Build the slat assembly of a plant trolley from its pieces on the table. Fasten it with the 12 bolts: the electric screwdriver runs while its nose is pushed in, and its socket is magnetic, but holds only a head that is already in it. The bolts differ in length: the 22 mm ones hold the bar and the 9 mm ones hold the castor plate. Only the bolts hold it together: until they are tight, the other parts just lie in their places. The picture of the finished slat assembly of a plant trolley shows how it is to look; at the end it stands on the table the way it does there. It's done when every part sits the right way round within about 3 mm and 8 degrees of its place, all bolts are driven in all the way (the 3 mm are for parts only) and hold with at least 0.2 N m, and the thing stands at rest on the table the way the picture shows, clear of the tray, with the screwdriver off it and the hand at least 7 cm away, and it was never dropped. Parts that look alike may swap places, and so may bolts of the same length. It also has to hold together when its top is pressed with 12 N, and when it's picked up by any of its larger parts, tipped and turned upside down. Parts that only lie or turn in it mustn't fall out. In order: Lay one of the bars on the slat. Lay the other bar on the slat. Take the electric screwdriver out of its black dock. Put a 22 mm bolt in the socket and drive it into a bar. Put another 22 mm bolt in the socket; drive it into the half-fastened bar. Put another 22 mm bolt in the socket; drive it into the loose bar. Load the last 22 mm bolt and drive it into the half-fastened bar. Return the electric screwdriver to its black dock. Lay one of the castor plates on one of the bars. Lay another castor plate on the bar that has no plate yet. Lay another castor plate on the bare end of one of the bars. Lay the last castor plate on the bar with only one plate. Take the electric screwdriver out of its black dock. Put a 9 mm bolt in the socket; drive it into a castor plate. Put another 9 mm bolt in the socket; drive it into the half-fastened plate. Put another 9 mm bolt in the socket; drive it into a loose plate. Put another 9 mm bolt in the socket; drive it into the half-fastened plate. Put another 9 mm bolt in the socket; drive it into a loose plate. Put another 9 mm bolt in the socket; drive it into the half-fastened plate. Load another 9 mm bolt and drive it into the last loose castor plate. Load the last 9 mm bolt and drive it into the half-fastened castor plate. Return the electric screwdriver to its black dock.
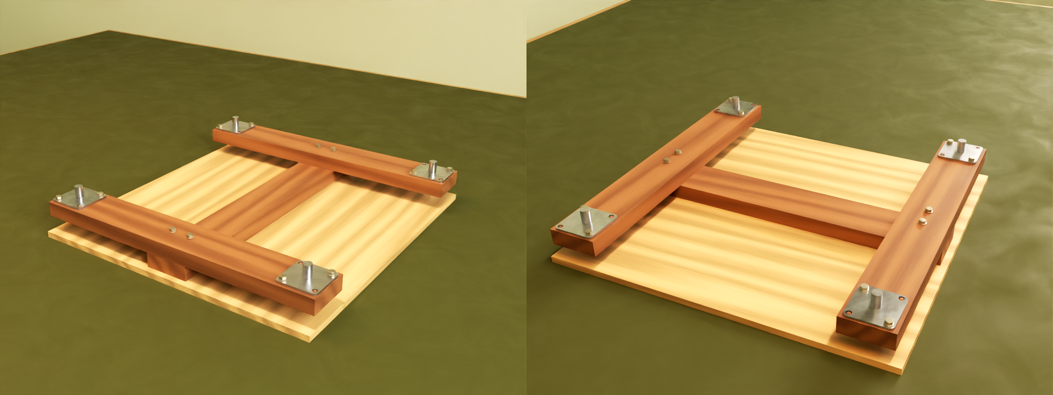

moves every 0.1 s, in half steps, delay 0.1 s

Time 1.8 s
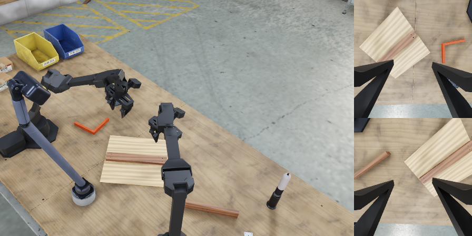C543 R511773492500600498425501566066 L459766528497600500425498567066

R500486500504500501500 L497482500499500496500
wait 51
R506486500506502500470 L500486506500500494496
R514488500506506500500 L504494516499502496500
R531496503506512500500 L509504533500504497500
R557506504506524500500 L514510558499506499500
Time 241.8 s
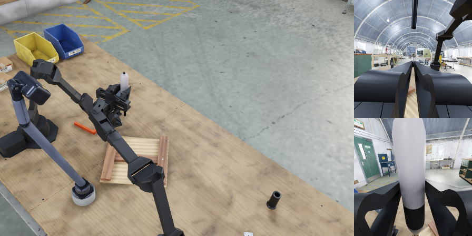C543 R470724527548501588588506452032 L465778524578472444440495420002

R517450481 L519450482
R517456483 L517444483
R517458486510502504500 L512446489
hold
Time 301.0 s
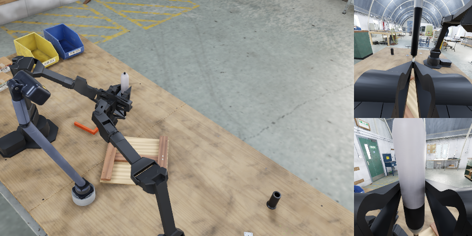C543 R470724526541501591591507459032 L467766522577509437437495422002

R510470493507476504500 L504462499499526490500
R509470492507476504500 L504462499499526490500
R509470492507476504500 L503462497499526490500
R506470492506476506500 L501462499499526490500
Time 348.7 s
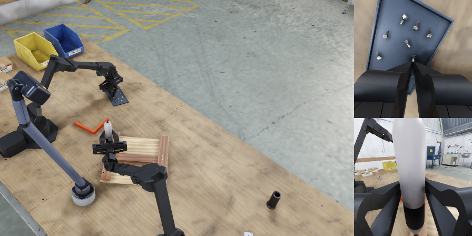C543 R448789523479501598598505520032 L435834635502600500438501421002

L510424510
L524406499507506490500
L539402480507512490500
L560408453507520490500
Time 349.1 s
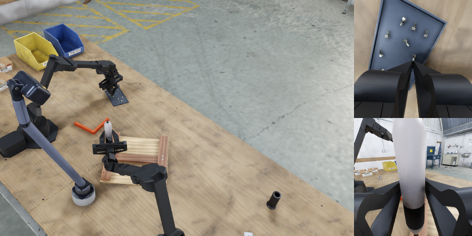C543 R448789523479501598598505520032 L434829635501600499438500422002

L579420427507528490500
L590440403506536492500
L588456387504540493500
L587462377504540493500
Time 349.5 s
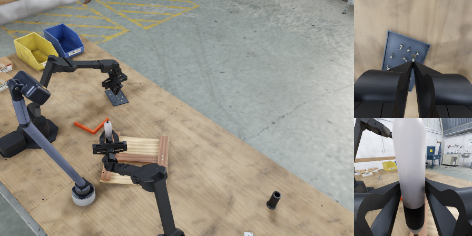C543 R448789523479501598598505520032 L443823625502600499429501430002

L580462370504540493500
L570458363504542493500
L559458357503542494500
L552458352503542494500
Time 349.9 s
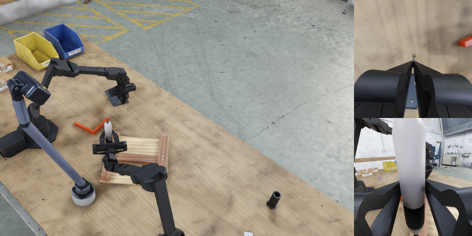C543 R448789523479501598598505520032 L455822605502600499415501447002

L545460351502542493500
L540460351502542493500
L531460351502542493500
L524462346502542493500
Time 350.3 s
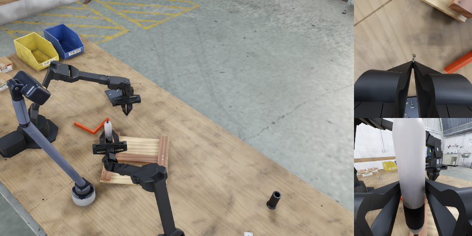C543 R448789523479501598598505520032 L462820581501600498405501467002

L517466345502542493500
L507472352500540492500
L501486368500536492500
L499508395500528494500
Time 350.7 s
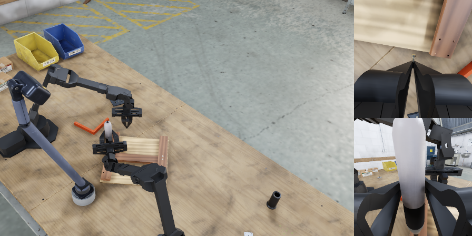C543 R448789523479501598598505520032 L465820554501600498400501492002

L500530425500522497500
L501544455
L500554477
L500548492
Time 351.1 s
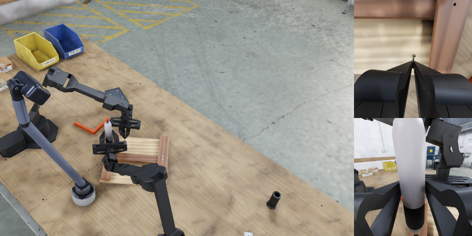C543 R448789523479501598598505520032 L464824543501600498400501503002

L500538497
L500526497500502500500
L500518497
L500512497
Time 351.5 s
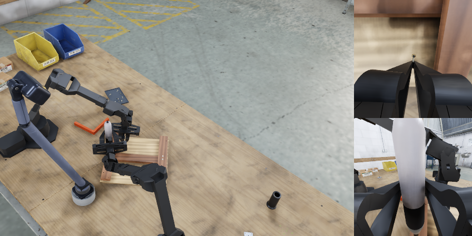C543 R448789523479501598598505520032 L464832542501600498400501504002

L497508497500502500500
L497506497
L496508496
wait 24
R496518496 L497506497
R494512497497500500500 L499504496
R496492496501500501500 L499502496
R499464493506500506500
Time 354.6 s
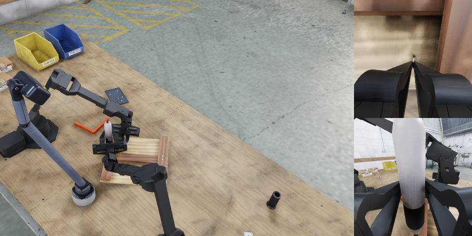C543 R448789523480501598598505520032 L464834542500600498400501504002

R499444493510498507500
R500432494511498509500
R500426494513500510500
R500414494514500512500
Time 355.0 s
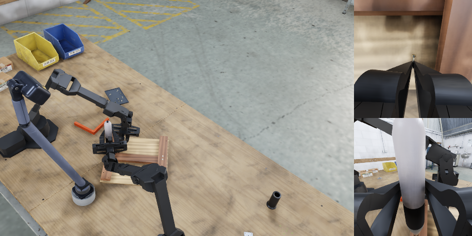C543 R448788523480500598598505520032 L464834542500600498400501504002

R499400496515500513500
R497388497518498513500
R496376499
R497374500514500509500
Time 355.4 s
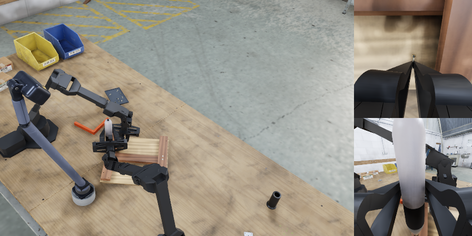C543 R448784522480499598598507520032 L464834542500600498400501504002

R500362503514502506500
R503342503515506507500
R505332511521514507500 L503490497500500497500
R512332521524522508500 L509470497500500494500
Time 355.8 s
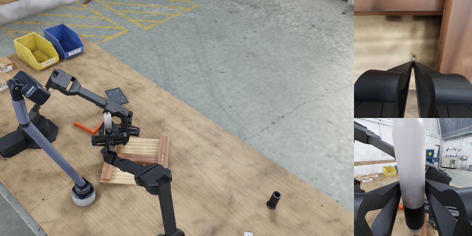C543 R448771524482497598598504518032 L464834542500600498400501504002

R522328526527530508500 L511450497500500492500
R538320525530538510500 L514430497499500490500
R551316521528546512500 L517408503
R559320518524552513500 L515394516499500487500
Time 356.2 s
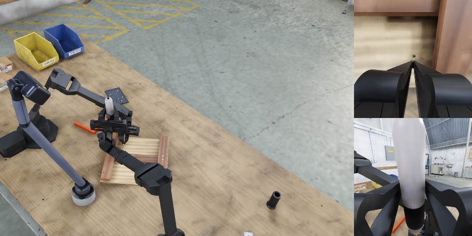C543 R453750529501486599600503499032 L463830542500600498400500504002

R566326505512556516500 L502396537
R575336492501558518500 L485404562500500492500
R574360476490554518500 L463416577
R566392464483544519500 L438430582
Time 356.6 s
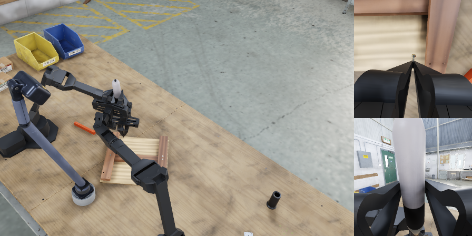C543 R462731531529485594596506471032 L462820547501600498400501505002

R547426463481532518500 L420448564493498496500
R530450468484520515500 L412466532484500498500
R519456471493510513500 L417482486469500499500
R518450472503504511500 L428490436455500502500
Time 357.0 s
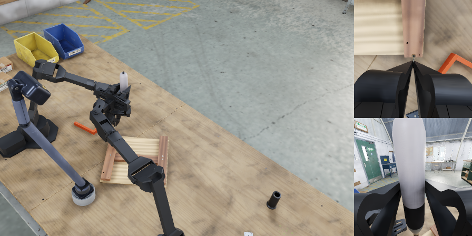C543 R469724528547500588588507453032 L449815556500600493400500505002

R517446475 L443492391438498504500
R516444476 L456490356426498507500
L469476341415494504500
L479454337409490501500
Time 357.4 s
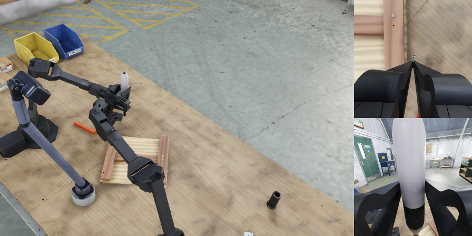C543 R470724527548503588587507452032 L439816537495589455400497505002

R515444480 L490432346404484495500
R514450483510500504500 L503414361400476491500
R514452486 L521400386398466484500
L537388414400456480500
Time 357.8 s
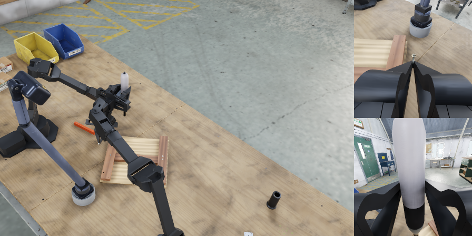C543 R470724527548503588587507452032 L438806514504554416400500495002

L556382452404446476500
L570382489409436474500
L580390526418424473500
L587402558427416473500
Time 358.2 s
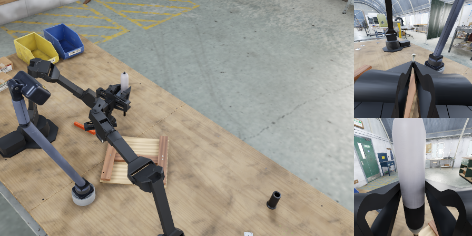C543 R470724527548503588587507452032 L445791508532511406405504469002

L583420578438414476500
L573438585451420481500
L564454572465436487500
L557460548476452490500
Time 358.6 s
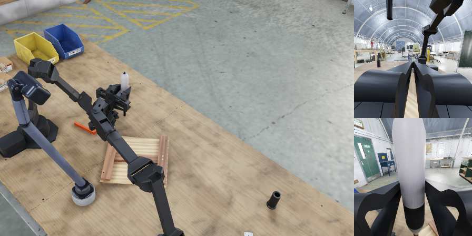C543 R470724527548503588587507452032 L460779521572476435432497427002

L549456519486470491500
L538448496490486493500
L530442488495494491500
L520444489
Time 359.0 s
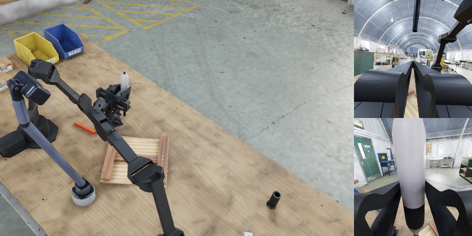C543 R470724527548503588587507452032 L466776523579472446442493419002

L511448492
L504452493
hold
L499460496
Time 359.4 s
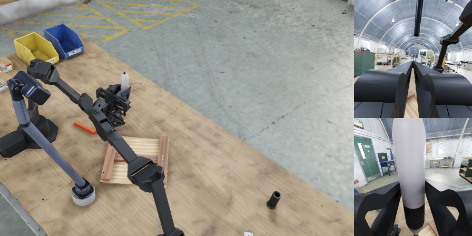C543 R470724527548503588587507452032 L468774522580472446442492419002

hold
hold
hold
hold
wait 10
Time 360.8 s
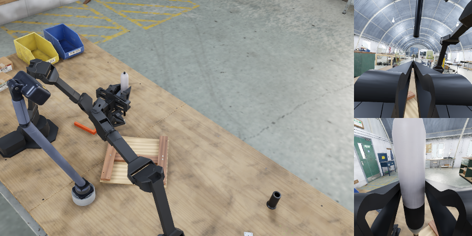C543 R470724527548503588587507452032 L468773522580471446442492419002

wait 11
L499464499
L499460501
L499452504
L499442504
L499436504
L497436506502500490500
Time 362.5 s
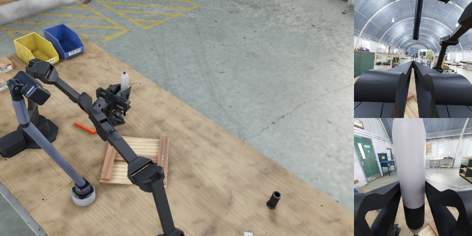C543 R470724527548503588587507452032 L468771522579472446442492419002

R513454488 L497438506
L497442506500500489500
R512458489 L497446506
R510460490507500504500 L499450504
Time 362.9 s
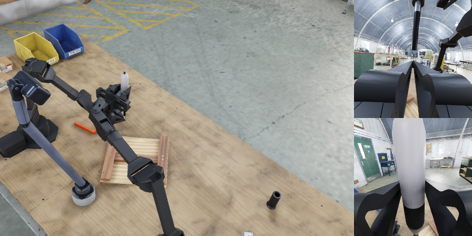C543 R470724527548503588587507452032 L467767522579471445441493419002

R510462490 L499452504
hold
R512464489 L500460503
L501468499497500491500
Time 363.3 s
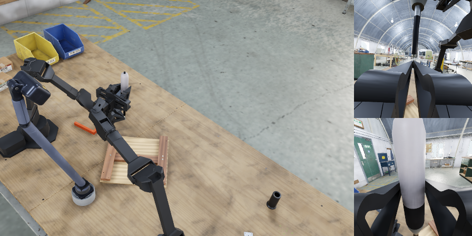C543 R470724527548503588587508452032 L468766522579472445441493419002

L504474496
hold
L506476497
L504476496
L506476494
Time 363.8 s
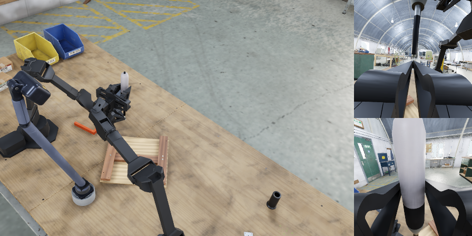C543 R470724527548503588587508452032 L468766521579471446441493419002

hold
hold
L504478496
hold
hold
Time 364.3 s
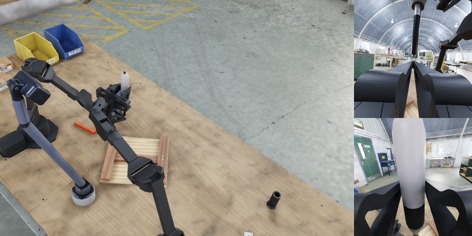C543 R470724527548503588587507452032 L469766521579471446442493419002

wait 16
L500474497502500493500
R512462489 L499466501503500494500
L496458504507500499500
L491452505511500506500
R512462489 L491452508517500512500
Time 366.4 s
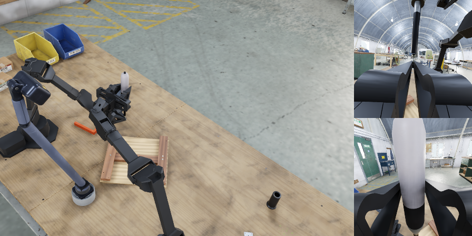C543 R470724527548503588587507452032 L468766521579475445441493419002

R512464489 L491450508521500513500
R512464489507500504500 L491450508522500515500
R516462488 L494450508525500515500
R517460489508498506500 L496450510524500513500
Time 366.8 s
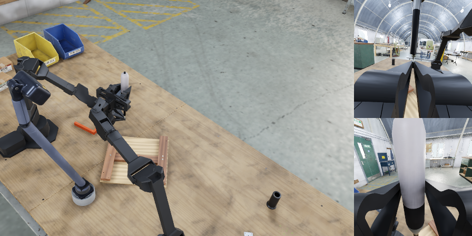C543 R470724527548503588587507452032 L467766521581493442441493419002

R517460489508494506500 L501456510520504506500
R516460488508488506500 L504460507513510502500
R516460488508482506500 L504460507507516496500
R513460488508478506500 L503460506503522492500
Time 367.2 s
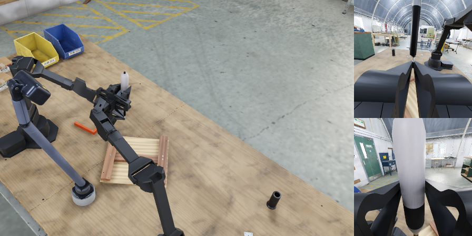C543 R470724527545503589589507455032 L467766522579507440440495420002

R512462489506476506500 L504464504502524490500
R512464489506476506500 L504466504500524492500
R512466489507476504500 L504466504500524492500
R512466489507476504500 L504466504499524490500
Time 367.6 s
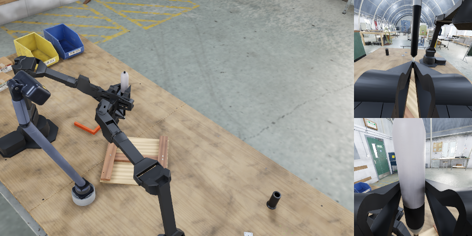C543 R469723527533503594594508466032 L467766522571508430430496428002

R512466489507476504500 L504466504499524490500
R512464489507476504500 L503466503497524491500
R513464490507476504500 L501466501497524491500
R510464490507476504500 L500466503499524490500
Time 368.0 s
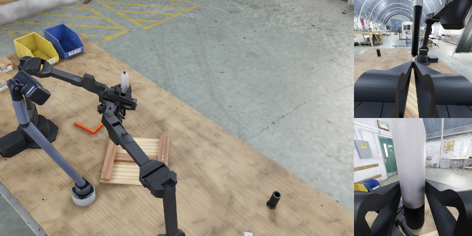C543 R468723528518502598598508481032 L467766522560508420420496440002

R510464490506476503500 L503468503500524492500
R512464489506478503500 L503468503500524492500
R510464487507478502500 L503468503499524493500
R510466487507478502500 L501468504497522491500
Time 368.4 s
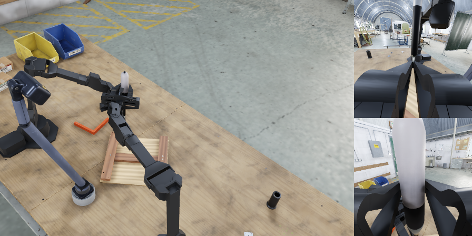C543 R467723528505503600600508495032 L467766522549509413413497451002

R510466487507482502500 L501468504497518491500
R512466486506488503500 L500470506497514491500
R512464486507492504500 L501470504
R514462486
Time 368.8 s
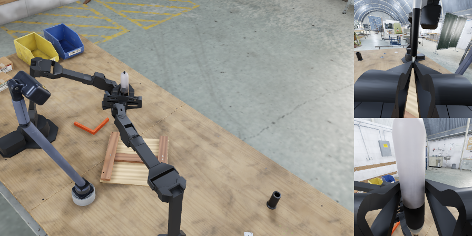C543 R467724528496503600600508504032 L467766522540508409409497459002

L503470506499500493500
hold
hold
hold
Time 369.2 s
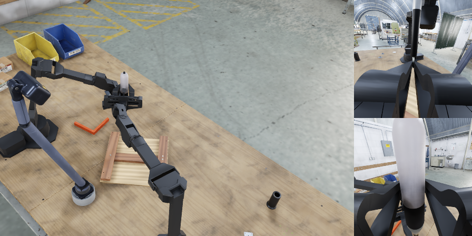C543 R466724528494502600600508506032 L467766522538508408408497461001

hold
hold
hold
hold
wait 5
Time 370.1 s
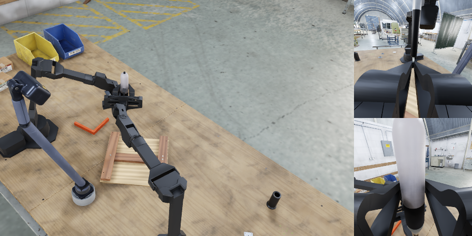C543 R466724528494502600600508506032 L467766522538508408408497461001

hold
hold
hold
hold
L504470504499498493515
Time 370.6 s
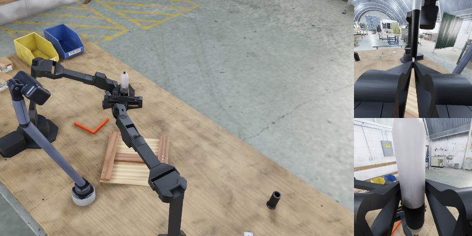C543 R466724528494502600599508506032 L467766522538508408408497461002

L504470504499498493506
R514460486
R509458486 L500476503
R506458489508500503500 L500480503
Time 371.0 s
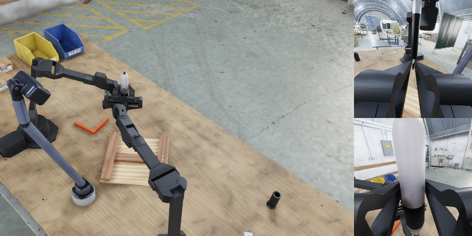C543 R467724528494503600600508505032 L467765522539508408408497461005

R504454487 L497486503499498496500
R505450485 L496494501500500497500
R505448485510498504500 L496500501
R505446485 L496504501
R505444485 L499508501
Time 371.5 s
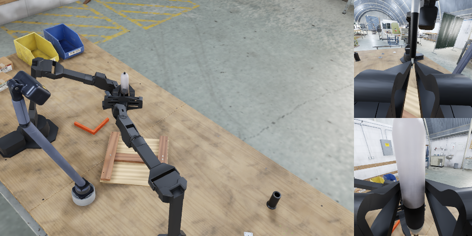C543 R467725528494503600600508505032 L467766522538508408408497461006

L499508501
L500504503
L500500503
hold
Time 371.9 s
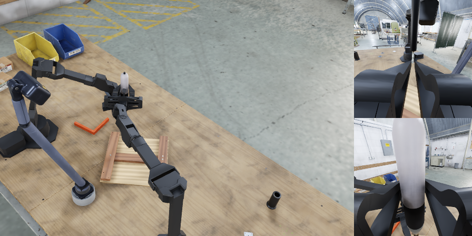C543 R466724528494503600600508506032 L466769522538509408408497461005

hold
hold
hold
hold
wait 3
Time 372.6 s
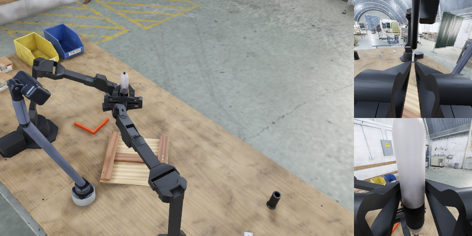C543 R466724528494503600600508506032 L466769522538509408408497461005

hold
hold
hold
hold
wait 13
